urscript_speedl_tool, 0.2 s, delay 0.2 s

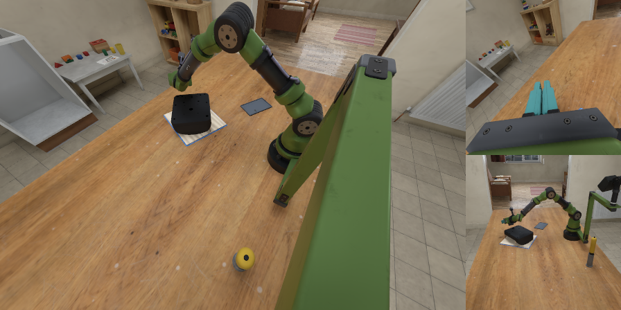R -258 401 760, -26 41 88, 97 13 22, 6. Camera 537, 0 81 59, 100 0 0

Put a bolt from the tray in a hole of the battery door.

speedl(in_tool([-0.079, 0.033, -0.141, -0.62, 0.06, -0.01]), a=5)
rq_move(255)
